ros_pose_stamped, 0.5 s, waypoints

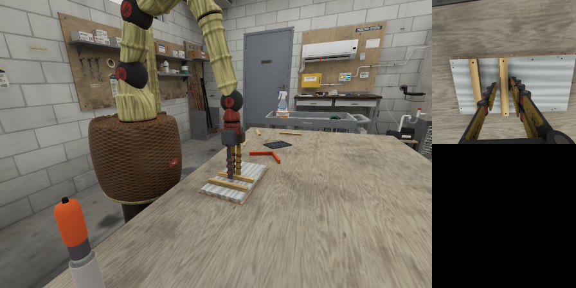R 468 35 802, 1 -1 -100, 7 100 -1, 34. Base. Camera 720 -636 1141, -41 86 -29, 91 42 -3
pose: {position: {x: 0.4682, y: 0.0350, z: 0.8022}, orientation: {x: 0.037, y: 0.999, z: -0.003, w: 0.004}}
gripper: {position: 0.0340}
base: {forward: 0.0000, left: 0.0000, turn_left: 0.000}

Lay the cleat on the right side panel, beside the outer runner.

pose: {position: {x: 0.4663, y: 0.0766, z: 0.8478}, orientation: {x: 0.062, y: 0.998, z: -0.002, w: 0.004}}
